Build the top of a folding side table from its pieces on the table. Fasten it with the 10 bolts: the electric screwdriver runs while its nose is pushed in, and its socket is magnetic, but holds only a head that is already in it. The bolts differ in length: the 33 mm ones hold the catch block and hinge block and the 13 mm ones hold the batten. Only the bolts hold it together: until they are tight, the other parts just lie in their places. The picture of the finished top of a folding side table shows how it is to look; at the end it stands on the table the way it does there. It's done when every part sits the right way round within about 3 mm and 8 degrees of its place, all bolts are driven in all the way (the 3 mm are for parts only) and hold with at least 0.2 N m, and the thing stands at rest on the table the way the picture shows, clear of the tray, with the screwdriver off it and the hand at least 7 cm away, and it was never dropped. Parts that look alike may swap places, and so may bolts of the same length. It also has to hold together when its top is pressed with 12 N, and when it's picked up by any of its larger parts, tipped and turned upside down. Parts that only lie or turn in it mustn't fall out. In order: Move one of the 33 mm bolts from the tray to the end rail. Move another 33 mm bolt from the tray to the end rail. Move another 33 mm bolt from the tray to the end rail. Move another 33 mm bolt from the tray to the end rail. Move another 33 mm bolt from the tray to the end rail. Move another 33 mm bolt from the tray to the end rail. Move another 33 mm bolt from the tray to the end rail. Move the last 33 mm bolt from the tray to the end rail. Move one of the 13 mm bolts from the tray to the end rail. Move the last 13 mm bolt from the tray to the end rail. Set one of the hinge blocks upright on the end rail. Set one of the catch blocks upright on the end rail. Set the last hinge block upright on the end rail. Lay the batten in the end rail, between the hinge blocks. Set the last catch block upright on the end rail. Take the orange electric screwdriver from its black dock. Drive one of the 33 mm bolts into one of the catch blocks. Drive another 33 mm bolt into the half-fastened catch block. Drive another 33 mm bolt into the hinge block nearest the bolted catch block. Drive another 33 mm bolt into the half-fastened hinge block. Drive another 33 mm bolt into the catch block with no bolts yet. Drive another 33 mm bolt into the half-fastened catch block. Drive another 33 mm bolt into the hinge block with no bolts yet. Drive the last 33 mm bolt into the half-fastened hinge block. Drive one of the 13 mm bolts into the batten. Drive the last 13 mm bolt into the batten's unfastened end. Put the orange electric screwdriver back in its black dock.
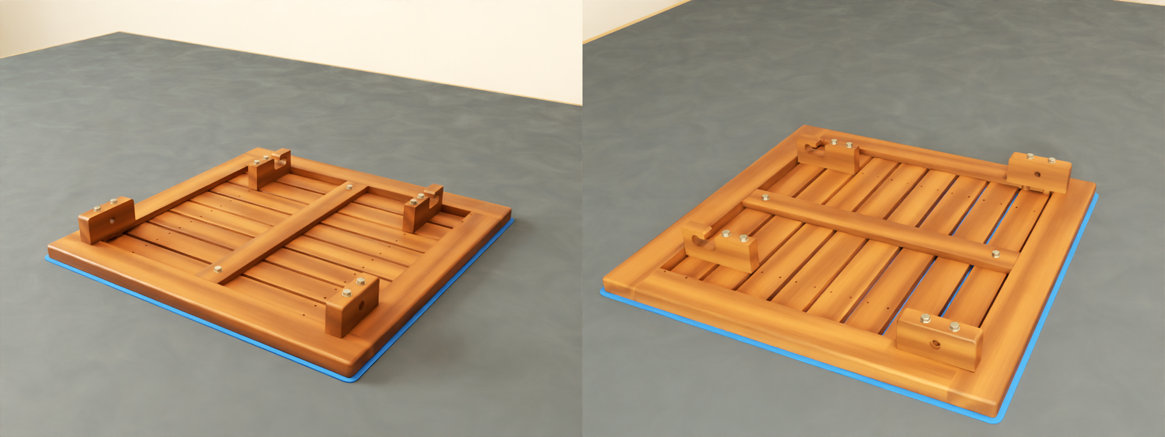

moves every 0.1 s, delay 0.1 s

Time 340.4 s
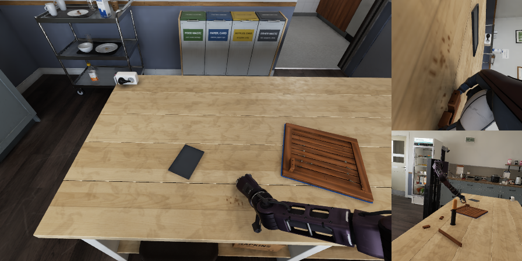C547 R549664332545570555423500564038t513505605i513574606m505537556r491534551l482534546e590589265 E516547

Rm500500498r500501498l500500498
Rr500501498
Rm500501498l500501499
Rr500501499l500501499
hold
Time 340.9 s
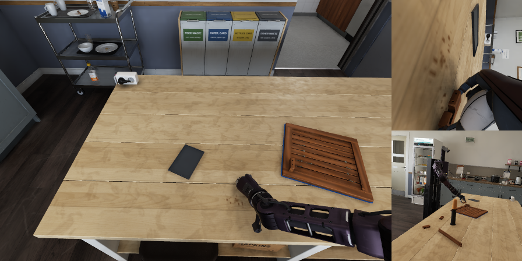C547 R549664332545570555423500564038t513505605i512574605m505538553r492535548l482535543e590589265 E516547

Rr500501499
Ri501486500r500501499
R499498500
R499496500
R499495500
R499494499
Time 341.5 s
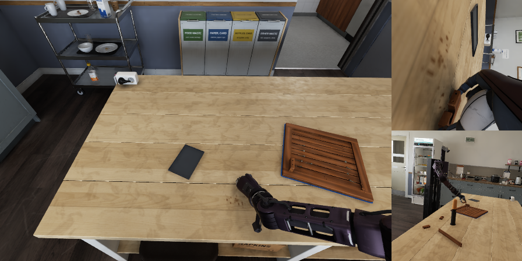C547 R549663332545571555423500564038t513505605i512574605m505538553r492536547l482535543e590588265 E516547

R499491499
R499487500e504489503
R499484500500501501500
R499482500499503504500
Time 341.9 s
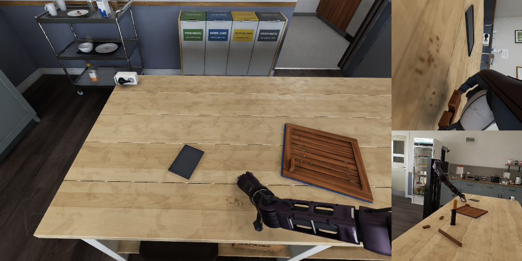C547 R549659332545571555423500564038t513505605i512574605m505538553r492536547l482535543e592586266 E516547

R500485500499506508500
R500492501499509512500
R500498501499510515500
R501499501499511515500t500514499
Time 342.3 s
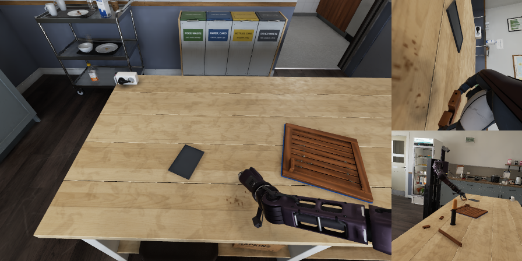C547 R549655332540577549431490571038t513505605i512574605m505538553r492536547l482535543e594583264 E516547

R500498500499511515500
R500498500498511515500
R500499500499511515500e503503494
R500499500499511515500t500513500
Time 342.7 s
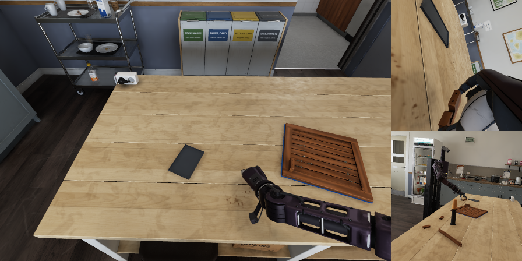C547 R549654332529586542447478582038t513505605i512574605m505538553r492536547l482535543e595586261 E516547

R500499500499510515500
R500499500499510515500
R501500500499511515500
R501499500499511515500i501487500
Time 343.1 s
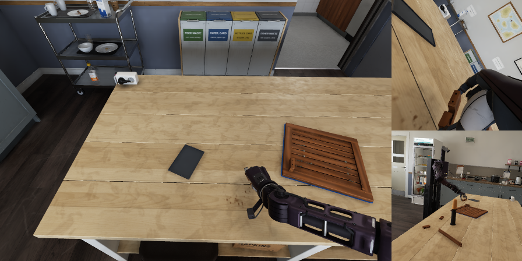C547 R549654332514592537467470589039t512505605i512574606m505538553r492536547l482535543e596588258 E516547

R500499500499511515500
R500500500498511515500
R501500500498510515500
R501499500499510515500
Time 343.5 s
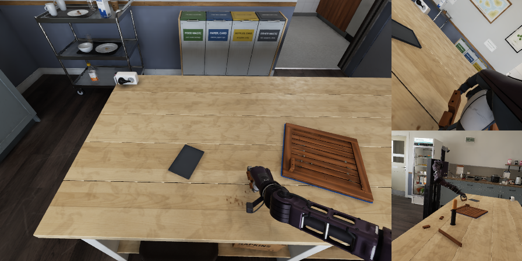C547 R549654332499594533489467594039t512505605i512574606m505538553r492536547l482535543e596591254 E516547

R501500499499511515500
R500500499499511514500
R500500499499511515500e500504494
R501500500499511515500
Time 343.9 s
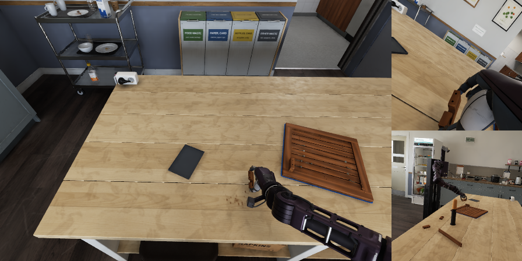C547 R549654332481592533515469594039t512505605i512574606m505538553r492536547l482535543e596594250 E516547

R501500500499511515500
R501500499498511515500
R500500499498511515500t501514499
R500500499499511515500
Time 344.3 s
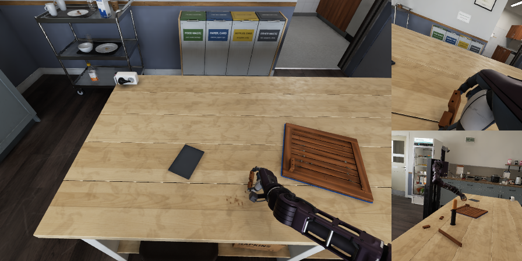C547 R550654332468588535534476591039t512505605i512574606m505538553r492536547l482535543e596596247 E516547

R500501499499510515500
R501501500499510515500i501486500
R500501500499511514500
R500500499499510513500
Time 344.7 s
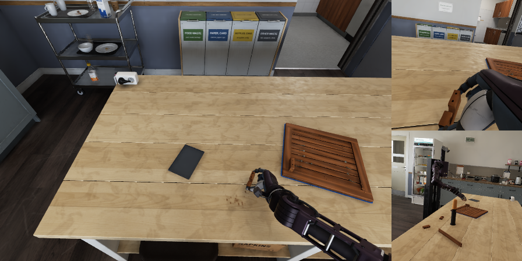C547 R550654332454580540552487585038t512505605i513575606m505538553r492536547l482535543e595599244 E516547

R499501499499509512500
R499503499499507510500
R499507500499505507500
R500511500
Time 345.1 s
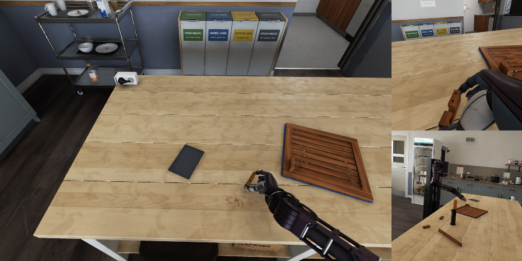C547 R549655332447572544563498578038t512505605i513575606m505538553r492536547l482535543e593603241 E516547

R499511500500501501500e496504500
R499506500
hold
hold
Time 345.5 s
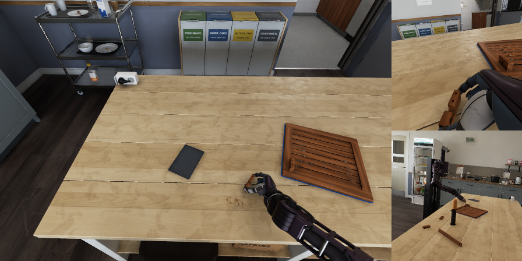C547 R550659332446571545564500577038t512505605i513575606m505538553r492536547l482535543e591604241 E516547

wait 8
R499500500
R498503500500501500500t502513500
R498505500
R499505500
R499503500t500514500
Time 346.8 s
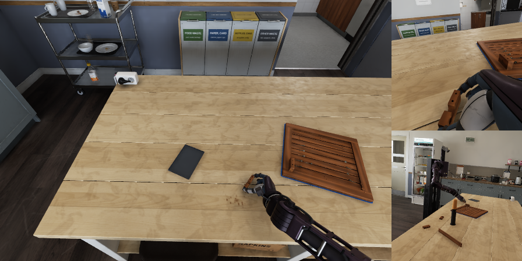C547 R549660332446571545564500576038t513505605i513574606m505538553r492536547l482535543e590605241 E516547

R499503500
R499503500
Rt500514499
Rt500508500i500492500
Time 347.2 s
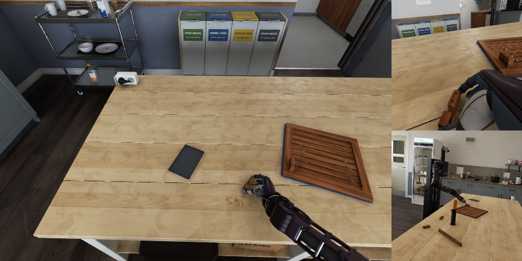C547 R549662332446571545565500576038t513505605i513574606m505538553r492536547l482535543e590606241 E516547

Rt500501500i500499500
Rt500498500i500502500
hold
hold
hold
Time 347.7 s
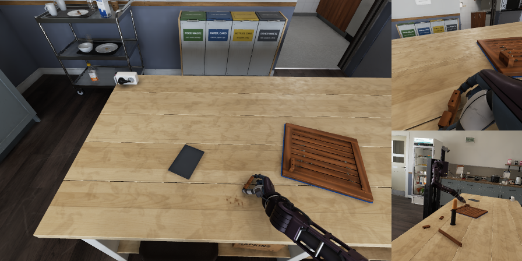C547 R549662332446571545565500576042t513503605i512577606m505538553r492536547l482535543e590606241 E516547

Rt500492500i500508500m500499502r500500501l500500501
Rt500491500m500500505r500497503l501498502
Rt500493499i500506499m500500505r500498505l501499504
Rt500497499m500500505r500499503l500499503
Rm500500504r500500502
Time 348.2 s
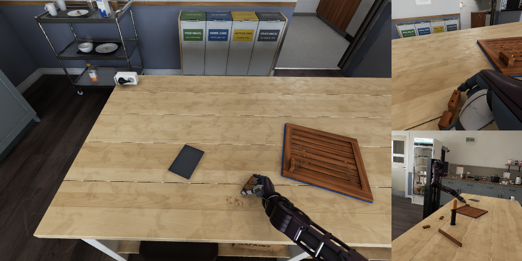C547 R549662332446571545565500576054t513494605i512584605m505537557r492534551l482533546e590606241 E516547

Rm500499504r500500502l500500501
Rt500499500l500500501
Rr500500502l500500501
Rr500500502l500500501
Rr500500502l501500502
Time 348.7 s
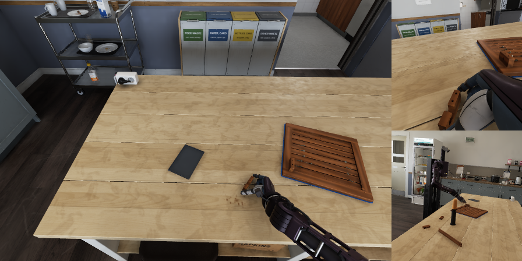C547 R549662332446571545565500576055t513492604i512584605m505536562r492534554l482533548e590606241 E516547

hold
Rr500500501
Rl500500501
R500496499
R501490498
R502485498
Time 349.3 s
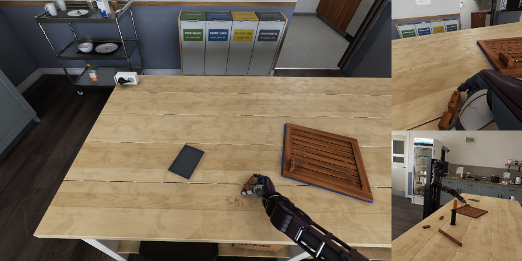C547 R549661332446571546565500576055t513492604i512584605m505536562r492534555l482533550e590606240 E516547

R502482498
R501478499500499499500
R500471499499498498500e515481504
R500472499497496496500
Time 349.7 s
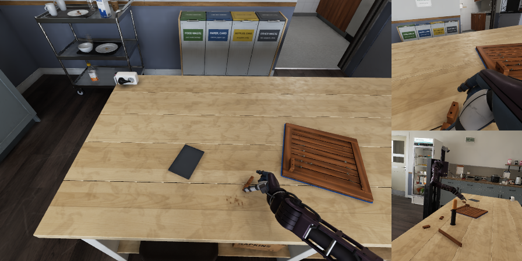C547 R550652331447572545564499577055t513492604i512584605m505536562r492534555l482533550e594602240 E516547

R502482500494492492500
R504492500492489489500
R504495499491488488500
R504496499491489488500
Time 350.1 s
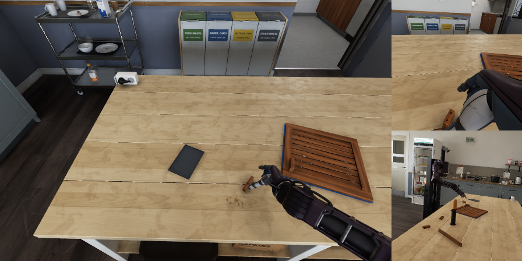C547 R552646330452582532554499584055t513492604i512584605m505536562r492534555l482533550e599593244 E516547

R504496499492489488500
R504496499491488487500
R504496499491488488500
R503496499491487489500
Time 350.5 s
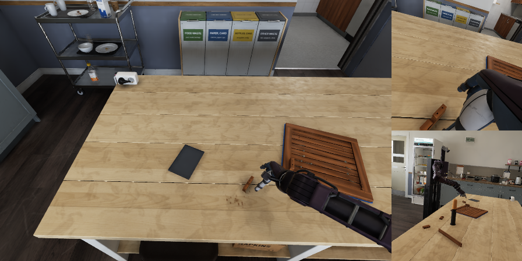C547 R555645329464592514539502592055t513492604i512584605m505536562r492534555l482533550e602585251 E516547

R503497499492486489500e501480515
R503498499492486490500
R504498498492485492500
R504498498492484493500
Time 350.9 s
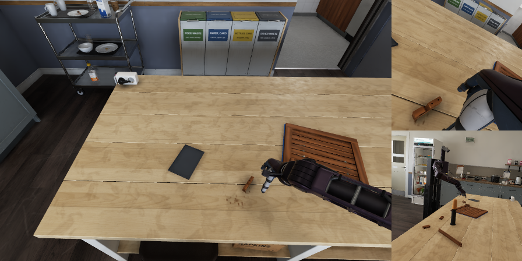C547 R557644328479597494518510598055t513492604i512584605m505536562r492534555l482533550e602575258 E516547

R504499499493484494500
R503500499493484494500
R503500498493484494500
R504499498493483495500
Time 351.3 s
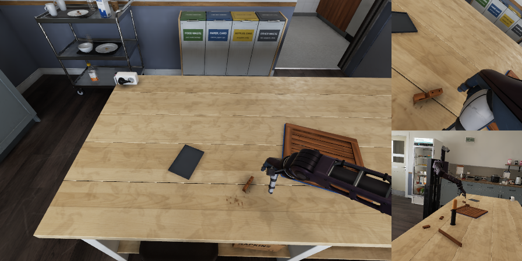C547 R559644327489598481498519598055t513492604i512584605m505536562r492534555l482533550e601571261 E516547

R504499498493483496500
R504499497494483496500
R504499497495482497500
R505500497496481499500
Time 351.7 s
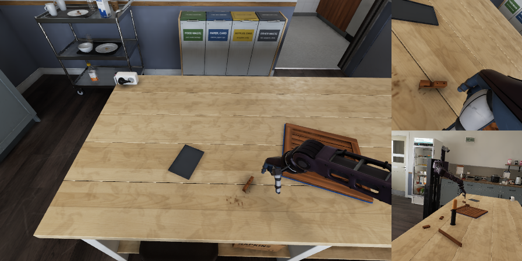C547 R562644326502595470472530591055t513492604i512584605m505536562r492534555l482533550e600568265 E516547

R505500497497481500500
R505499497498481501500
R505499496498481502500
R505500496498482502500
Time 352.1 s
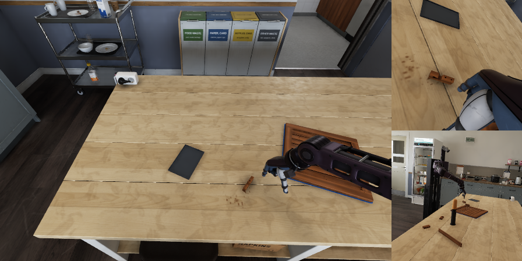C547 R565644325509594468451532581055t513492604i512584605m505536562r492534555l482533550e599568266 E516547

R504500496499482503500e499501502
R504500497500481503500
R505500497502481503500
R506501496503482504500
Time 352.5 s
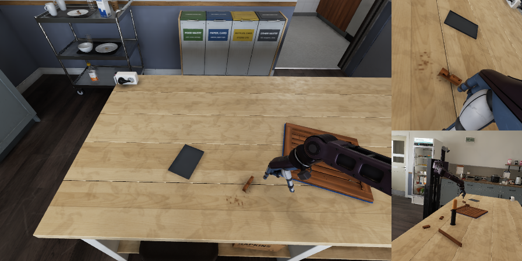C547 R567644323514594470429530564055t513492604i512584605m505536562r492534555l482533550e599568266 E516547

R506501495505483505500
R506501495507484506500t500501500
R506502495508484507500
R506502495508484507500i500501500
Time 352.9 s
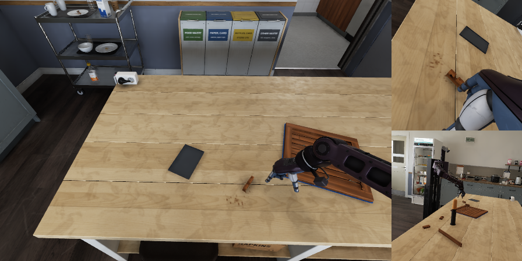C547 R570645322512598481413519546054t513493604i512584605m505536562r492534555l482533550e600571263 E516547

R506502496508485507500
R506502496508486506500
R505502496507487505500
R503501497506489505500
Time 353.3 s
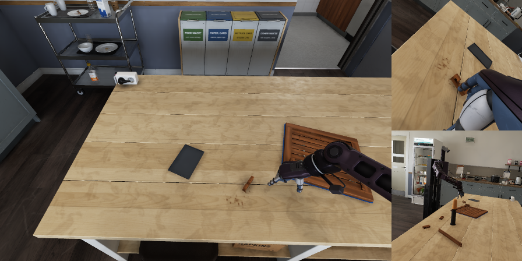C547 R573646321505600495404506527054t513493604i512585605m505536562r492534555l482533550e601575259 E516547

R502501498504492504500
R502501498503495502500
hold
R499499499500499500500
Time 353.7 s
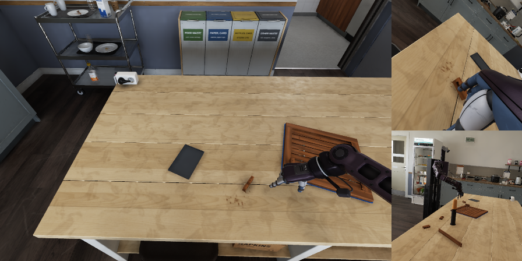C547 R574646320500600501401500517054t513493604i512585605m505536562r492534555l482533550e601577258 E516547

hold
hold
hold
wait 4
B499498503
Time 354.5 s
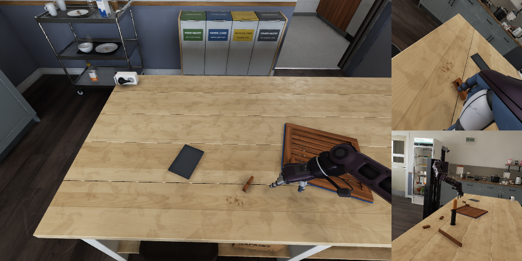C547 R574646320500600500401500517054t513493604i512585605m505536562r492534555l482533550e601577258 E516547

B498493510
B497486520
B495479529
B493473538
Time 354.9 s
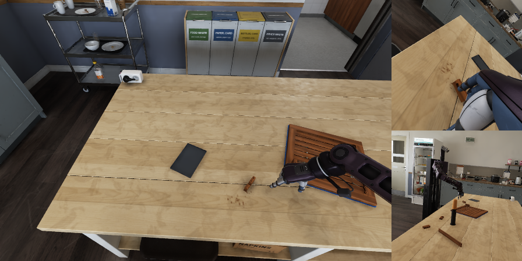C547 R574646320500600500401500517054t513493604i512585605m505536562r492534555l482533550e601577257 E516547

B492467546
B491462555
B491457562
B490453567
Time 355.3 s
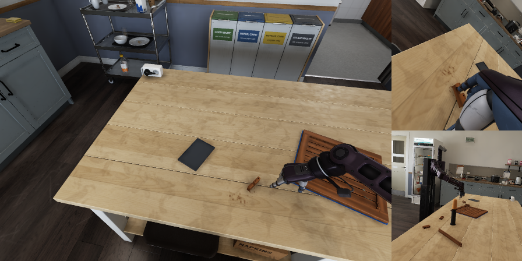C547 R574646320500600500401500517054t513493604i512585605m505536562r492534555l482533550e600577257 E516547

B489449571
R499500500 B489446576
B489444579
B489442581
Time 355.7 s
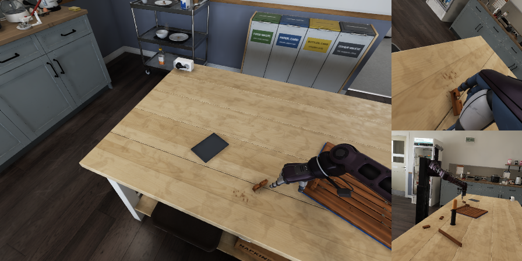C547 R574646320500600500401500517054t513493604i512585605m505536562r492534555l482533550e600578257 E516547

B488442581
B488443581
B489444580
B489445578
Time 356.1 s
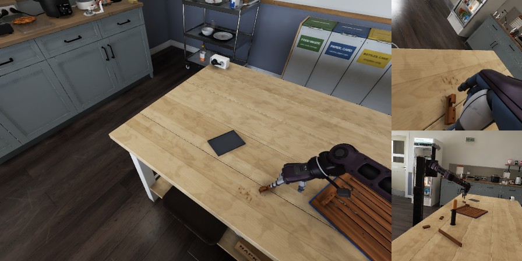C547 R574646321500600500401500517054t513493604i512585605m505536562r492534555l482533550e599578257 E516547

B489448574
B490452568
B491456562
B491460556
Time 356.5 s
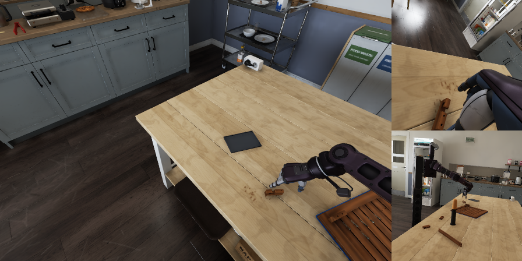C547 R574646321500600500401500517054t513493604i512585605m505536562r492534555l482533550e601578259 E516547

B492466549
B493471541
B495478532
B496484523
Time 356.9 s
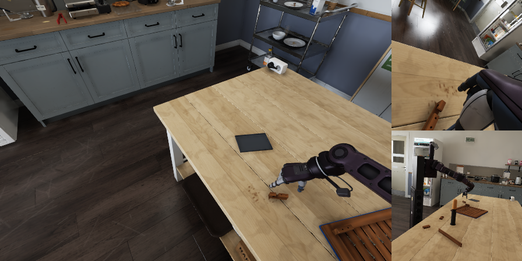C547 R574646321500600500401500517054t513493604i512585605m505536562r492534555l482533550e600578258 E516547

B497491513
hold
hold
hold
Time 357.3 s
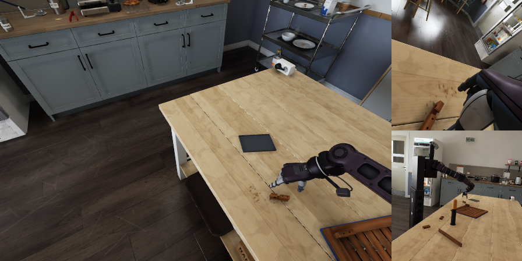C547 R574646321500600500401500517054t513493604i512585605m505536562r492534555l482533550e600577259 E516547

hold
hold
hold
hold
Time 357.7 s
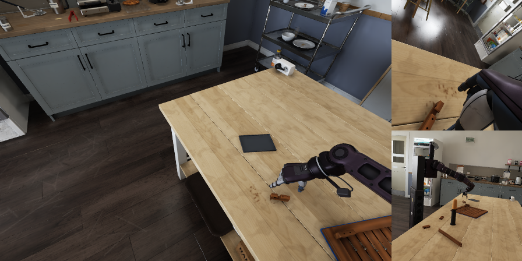C547 R574646320500600500401500517054t513493604i512585605m505536562r492534555l482533550e601578258 E516547

hold
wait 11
R499506499
R499517497500501500500
R499523496
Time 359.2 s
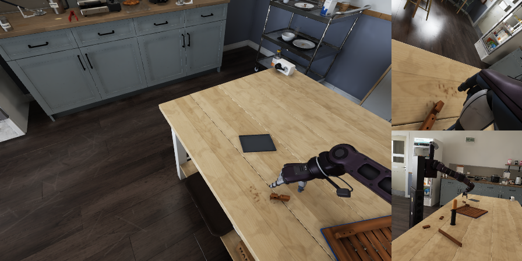C547 R574647320500600500401500517054t513493604i512585605m505536562r492534555l482533550e601578258 E516547

R499524497
R499521498
R498515499
R499511499
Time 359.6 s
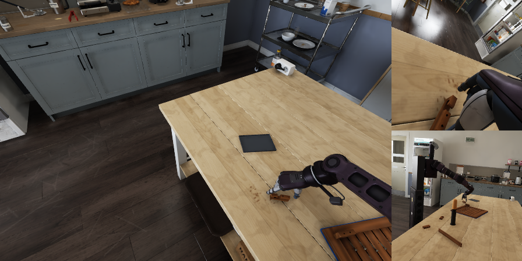C547 R574657319500600500402500517054t513493604i512585605m505536562r492534555l482533550e597584259 E516547

R499508499
R499505500
hold
hold
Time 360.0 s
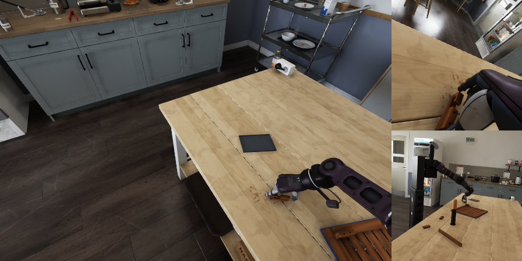C547 R574661319500600500402500517054t513493604i512585605m505536562r492534555l482533550e596586260 E516547

Rt500501500i500499500
Rt500506500i500496500
Ri500495500
Rt500505500i500495500
Rt500504501
Rt500510501i501491501m500500499r500500498l500500499
Rt500501500i500499500m500500501r500501500l500499500
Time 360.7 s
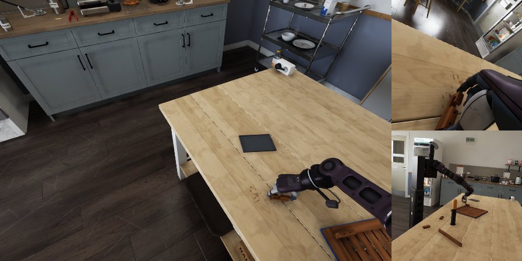C547 R574661319500600500402500517044t513500605i513578605m505536562r492534555l482533550e596586260 E516547

Rm500500501r500500501
Rt500496499i500503499r500500501
Rt500504500i500495500m500500499l500501500
Rt500512500i500488500m500500497r500500497l501501498
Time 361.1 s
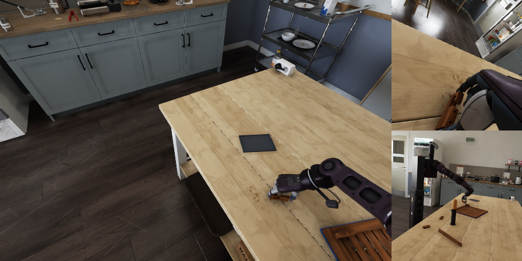C547 R574661319500600500402500517043t513501605i513577605m505536563r492534556l482532550e596586260 E516547

Rt500517500i501483500
Rm500500497l501500498
Rt501516499i501484499m500500497r500500498l500500498
Rr500500498l500500498
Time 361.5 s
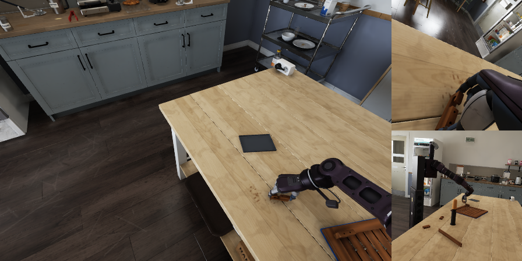C547 R574661319500600500402500517038t512504605i513574606m505536560r492534553l483533548e596586260 E516547

Rm500500497r500500498l500500498
Rr500500498l500500498
R499499500m500500497r500500498
R499499500499500499500r500500498l500500498
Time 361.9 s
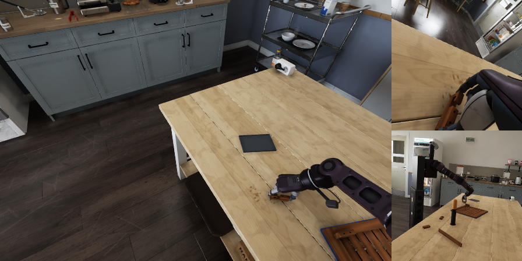C547 R574661319500600500402500517038t513504604i512573605m505536555r492534550l482533545e596586260 E516547

Rm500501498r500501498l500501498
R499499500
Rm500501499
Rr499501499l500501499
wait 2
